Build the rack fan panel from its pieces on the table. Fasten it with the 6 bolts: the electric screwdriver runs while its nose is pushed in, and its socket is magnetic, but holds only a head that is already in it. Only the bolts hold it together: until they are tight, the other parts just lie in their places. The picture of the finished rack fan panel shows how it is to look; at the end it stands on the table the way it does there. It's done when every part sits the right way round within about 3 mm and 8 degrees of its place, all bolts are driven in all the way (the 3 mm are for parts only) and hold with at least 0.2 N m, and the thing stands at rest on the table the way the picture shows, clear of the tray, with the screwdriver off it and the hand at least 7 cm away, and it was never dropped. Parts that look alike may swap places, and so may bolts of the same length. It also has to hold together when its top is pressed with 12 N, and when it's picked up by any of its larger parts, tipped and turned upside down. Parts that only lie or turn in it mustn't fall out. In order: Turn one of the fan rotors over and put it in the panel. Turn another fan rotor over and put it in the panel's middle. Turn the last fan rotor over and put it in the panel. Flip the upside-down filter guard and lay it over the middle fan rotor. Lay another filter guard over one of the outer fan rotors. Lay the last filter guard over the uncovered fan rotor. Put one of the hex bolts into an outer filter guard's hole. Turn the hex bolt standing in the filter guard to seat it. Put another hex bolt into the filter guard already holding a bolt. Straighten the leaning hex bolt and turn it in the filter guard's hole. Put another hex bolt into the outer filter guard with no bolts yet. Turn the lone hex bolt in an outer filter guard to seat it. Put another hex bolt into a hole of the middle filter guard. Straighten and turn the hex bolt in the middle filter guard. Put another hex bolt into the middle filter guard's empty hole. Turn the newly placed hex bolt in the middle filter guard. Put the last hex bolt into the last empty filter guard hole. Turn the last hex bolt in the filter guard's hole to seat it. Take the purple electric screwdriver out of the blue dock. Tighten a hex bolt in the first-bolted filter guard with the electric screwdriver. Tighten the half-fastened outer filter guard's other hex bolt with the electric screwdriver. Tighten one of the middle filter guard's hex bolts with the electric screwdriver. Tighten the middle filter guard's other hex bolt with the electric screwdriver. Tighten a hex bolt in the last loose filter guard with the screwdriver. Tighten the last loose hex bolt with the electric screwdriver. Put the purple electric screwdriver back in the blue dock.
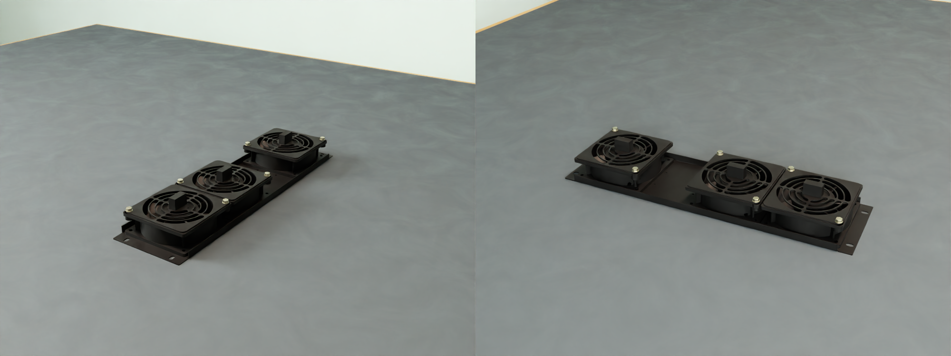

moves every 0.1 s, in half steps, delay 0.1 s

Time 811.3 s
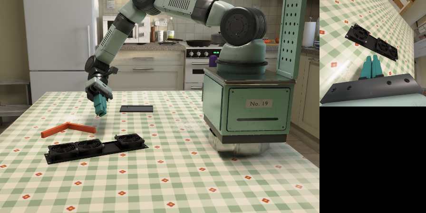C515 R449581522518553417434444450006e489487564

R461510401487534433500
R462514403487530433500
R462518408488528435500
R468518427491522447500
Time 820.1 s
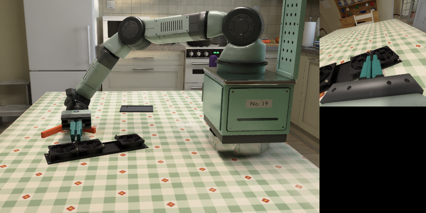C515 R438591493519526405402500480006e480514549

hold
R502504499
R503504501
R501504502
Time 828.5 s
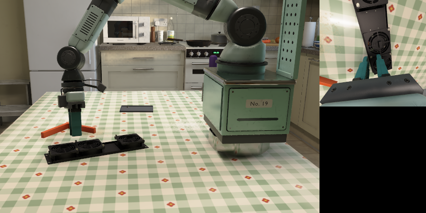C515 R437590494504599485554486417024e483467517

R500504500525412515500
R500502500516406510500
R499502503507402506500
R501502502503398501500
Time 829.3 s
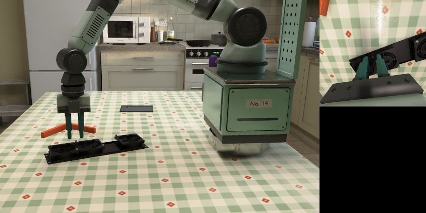C515 R437590494500600500590500544024e482469520

R502500499500398500500
R500500500500400500500
R500500500500402500500
R500500500500414500500
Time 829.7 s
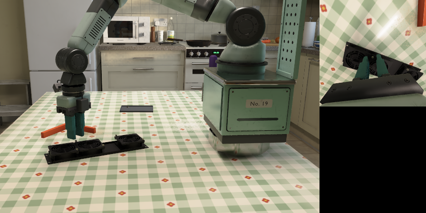C515 R437590494500600500545500589024e482471526

R500500500500440500500
R500500500500464500500
R500500500500484500500
hold
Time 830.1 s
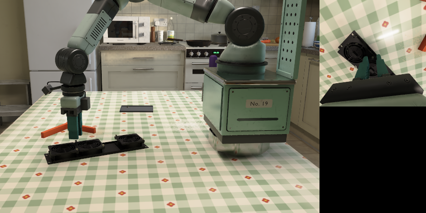C515 R437590494500600500507500600024e482473530

hold
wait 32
R500502500500500500488
hold
R500506500
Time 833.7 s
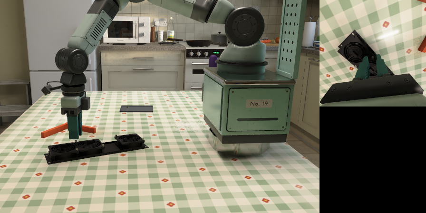C515 R437590494500600500506500600023e481473530

R500508500
R500510500
R498510501
R498508501
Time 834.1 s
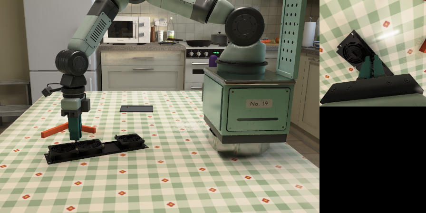C515 R437592494500600500506500600012e481475530

R500506500
R500504500498500501488
hold
hold
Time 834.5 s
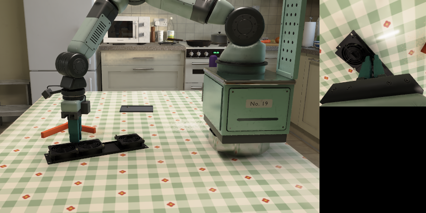C515 R437593494500600500506500600012e481475530

hold
hold
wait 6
Re500496491
hold
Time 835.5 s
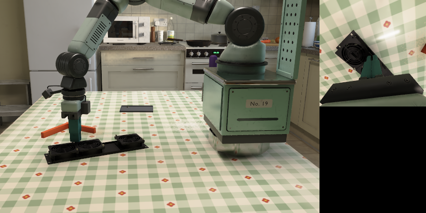C515 R437593494499600499506501600004e481475530

R500500500500504500500
R500502500500516500500
R500504500500534500500
R500504500500562500500
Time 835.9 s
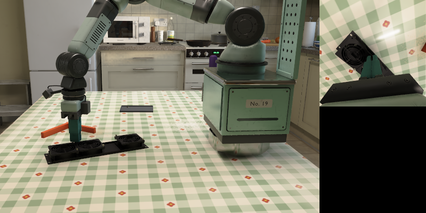C515 R437593494499600499514501599004e481474528

R500504500500584500500
R500504500500594500500
R500504500499596498500
R500504500499598498500
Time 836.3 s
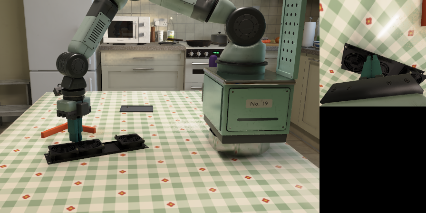C515 R437593494499600499568501574004e481472522

R500504500500596500500
R500504500502596499500
R500504500502594499500
R500504500500596500500
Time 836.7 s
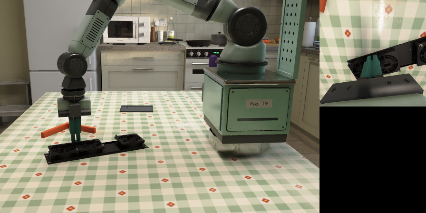C515 R437593494500600499599500513004e482470515

R500504500501594502500
R500504500500596500500
R500504500500596500500
R500504500500598500500
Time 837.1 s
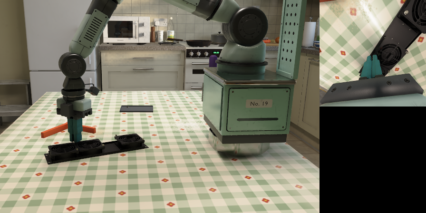C515 R437593495500600499585500447004e483468508

R500504500500598500500
R500504500500598500500
R500504500500592500500
R498504501500580500500
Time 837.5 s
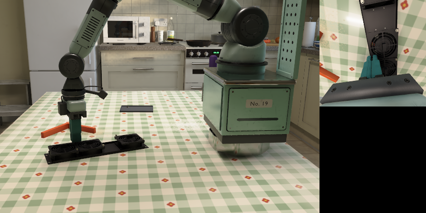C515 R437593495500600499538500407004e484468503

R498504501500562500500
R498504501501534502500
R498504501501512502500
hold
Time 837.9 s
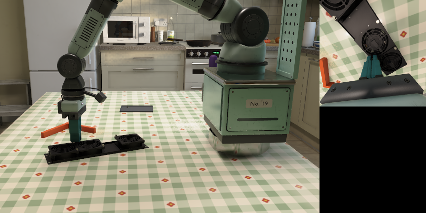C515 R437593495500600499495499400004e485468498

hold
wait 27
R498504501500502500500
R498504501500514500500
R500504500501528502500
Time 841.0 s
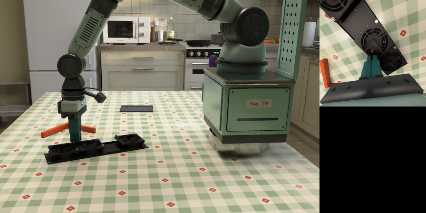C515 R437593495500600499492499400004e485468498

R500504500501554502500
R500504500500580500500
R500504500500592500500
R500504500500594500500
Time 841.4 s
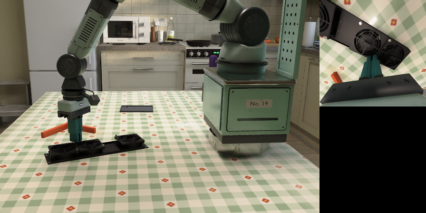C515 R437593494499600500442499419004e486469492

R500504500500592500500
R500504500500596500500
R500504500502596499500
R500504500502594499500
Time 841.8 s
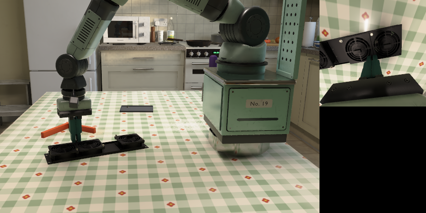C515 R437593494500600500406499466004e487470487

R500504500500594500500
R500504500500594500500
R500504500500594500500
R500504500500596500500
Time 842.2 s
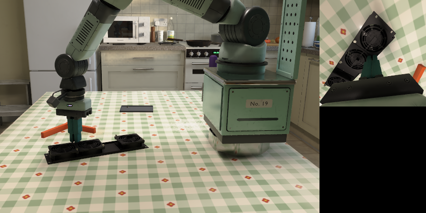C515 R437593494500600500409500542004e489474479

R501504502500596500500
R501504502502596499500
R500504500502594499500
R500504500502596499500
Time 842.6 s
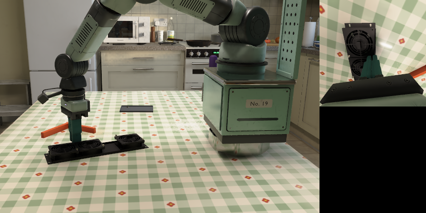C515 R437593494500600500449500586004e491476475

R500504500500594500500
R500504500500590500500
R500504500500578500500
R500504500502558499500
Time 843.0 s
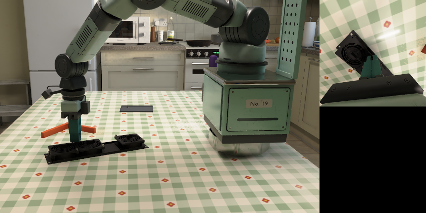C515 R437593494500600499512501599004e492480470

R502502499500532500500
hold
hold
R500502500502500499514
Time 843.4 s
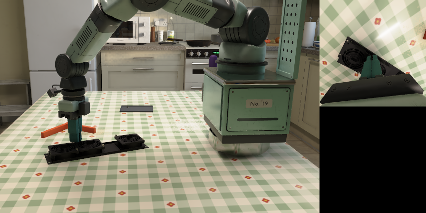C515 R437593494500600499532501595004e493481468

R500502500502500499511
hold
hold
hold
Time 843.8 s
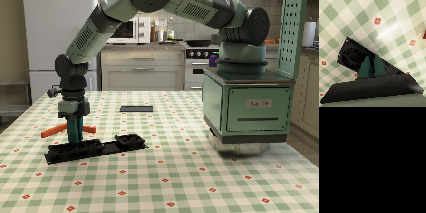C515 R437594494500600500532500595015e493482468

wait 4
Re490476527
hold
R500498500
hold
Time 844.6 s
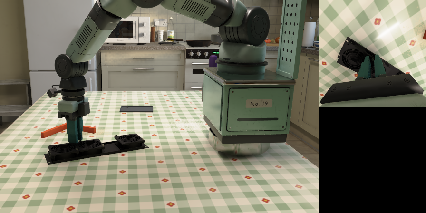C515 R437594494500600500532500595015e492479471

hold
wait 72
R501496502
R501490506500498500506
R503484521500492500500
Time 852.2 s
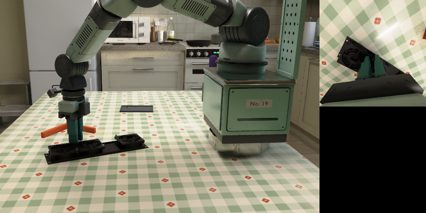C515 R437593495500600500532500595015e492478472

R506482537500486500500
R512480559500480500500
R513480576500474500500
R514480588500472500500
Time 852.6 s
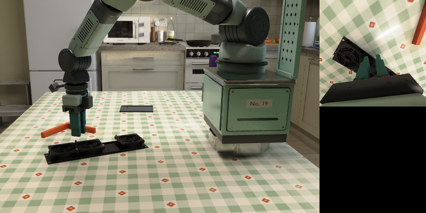C515 R439589504500600500521500598021e490472479

R516482596500470500500
R516482601500470500500
R518484600499472498500
R518484600500474500500
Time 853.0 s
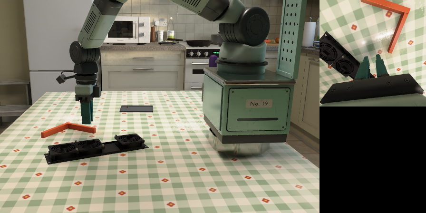C515 R442586522500600500501500600021e488467490

R517486603500474500500
R516486601500476500500
R519486603500476500500
R518488602500476500500
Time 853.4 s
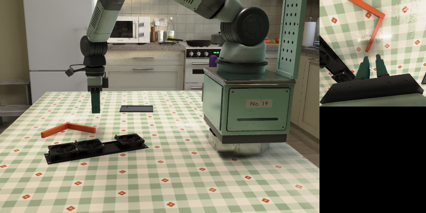C515 R446582546500600500480500598021e486463510

R517494598502476499500
R518496600502476499500
R519498603500476500500
R521500603500478500500
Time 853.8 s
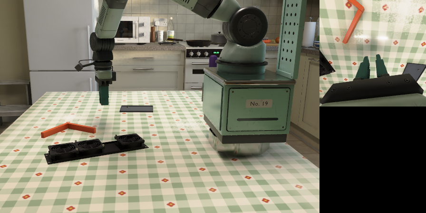C515 R450581567500600500463500593021e485463525

R523504602500478500500
R522510600500478500500
R523514602500476500500
R526520598500476500500
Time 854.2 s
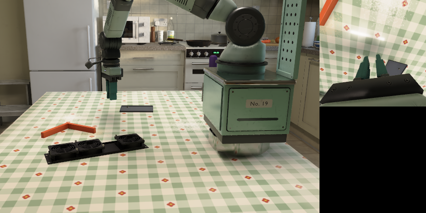C515 R454582586500600500450500587021e486466538

R525524592501478502500
R529532592501478502500
R530536588500478500500
R527534573500480500500
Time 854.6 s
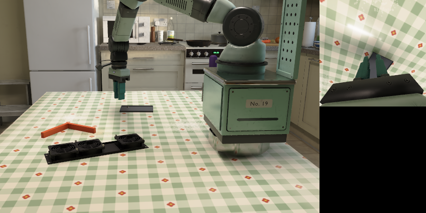C515 R460588609500600500434500576021e490476558

R522530558500484500500
R515522537501490502500
R511516524501494502500
R505506511
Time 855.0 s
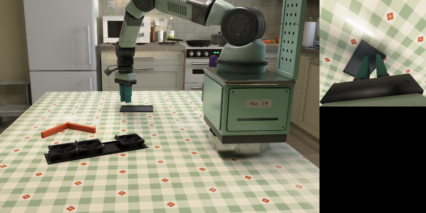C515 R464593619500600500427500569021e492481565

hold
hold
hold
hold
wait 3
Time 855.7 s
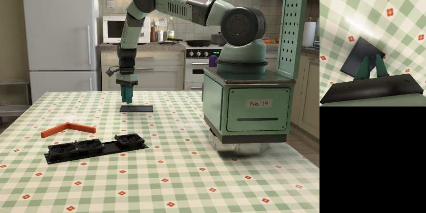C515 R465594621499600500427500568021e493481566

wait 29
R500500500500500500490
R500504500
R497508499
R497516497501502497500
R497522495
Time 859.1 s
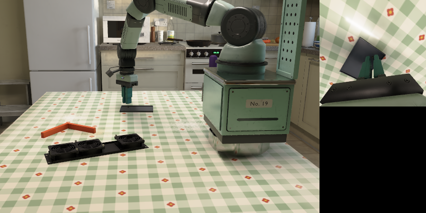C515 R465595621499600500427500568011e492483566

R498522496500502500500
R497518499
R500514500
R500508500500500500488
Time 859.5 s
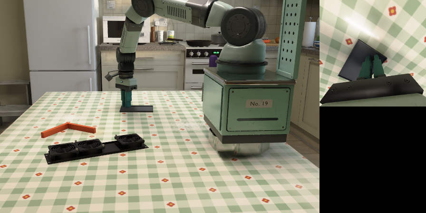C515 R464600620500600500428500569011e491486566

R500504500
hold
hold
hold
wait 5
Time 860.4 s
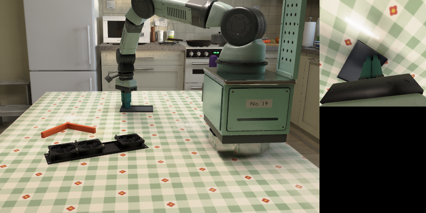C515 R464600620500600500428500569006e491486566

hold
R500500500
R502498499
R504498500
R505498502
R505500502
R504500500500500500515
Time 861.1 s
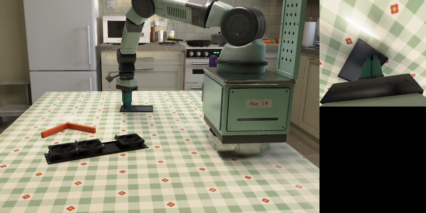C515 R465600620500600500427500569006e492485567

R503500501500500500504
hold
R499498498
R498492496500500500512
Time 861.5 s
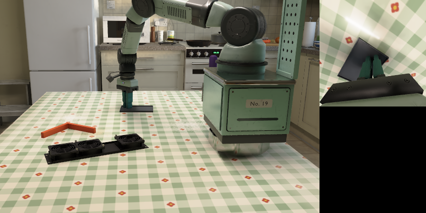C515 R466600620500600500427500569010e492485567

R496484495
R495480494
R495486494
R497492499
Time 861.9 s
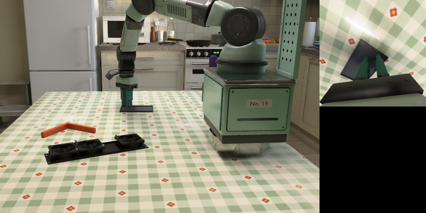C515 R465597619500600500427500569022e492483566

hold
hold
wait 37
R500500500500500500489
R500502500500502500500
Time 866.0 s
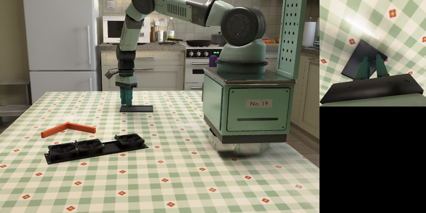C515 R465596619500600500427500569022e491482565

R498504501500506500500
R498508501500510500500
R498512501500514500500
R498514501500514500500
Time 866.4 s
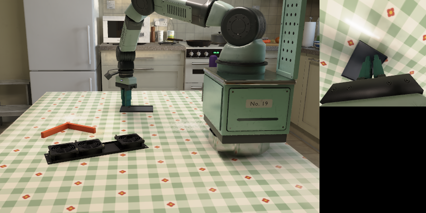C515 R464598619500600500432500574011e491484565

R498514501500510500500
R498512501500506500500
R498508501500502500489
hold
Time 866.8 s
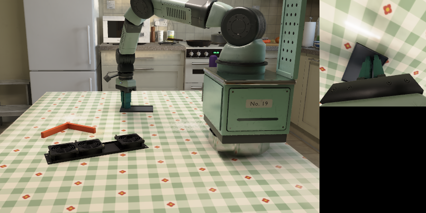C515 R464600619500600500436500577011e490486565

hold
hold
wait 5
Re506496508
hold
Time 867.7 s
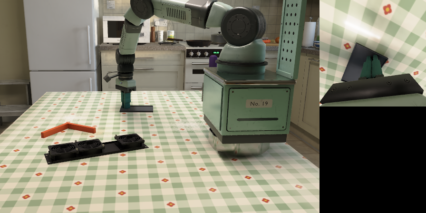C515 R464600619500600500436500577006e490486565

hold
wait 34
R500498500
R500492496498498501500
R495478485489494501500
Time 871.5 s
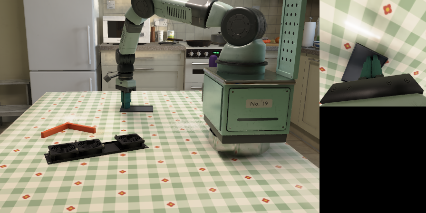C515 R464600619500600500436500577006e491485566

R487466471480488500500
R476458449470480501500
R470454430461472501500
R463452416455468503500
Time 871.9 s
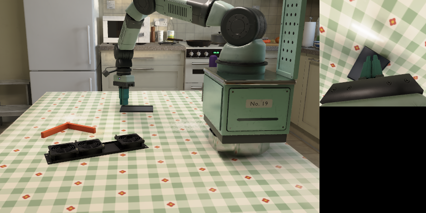C515 R461593611501599483428512568006e493482568

R459458407453470504500
R459464402457472507500
R461470401460476508500
R460476399462478509500
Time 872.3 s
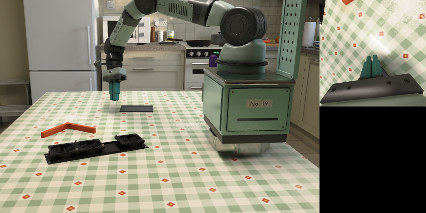C515 R452584591504589454414527544006e493484569

R459482398465480510500
R460486395466482512500
R463490396468484512500
R465492395471486513500
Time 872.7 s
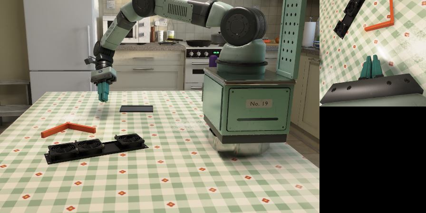C515 R445581572506577436408529527006e492487567

R466494394473486513500
R468496398475488512500
R467498396475490512500
R467502396476490511500
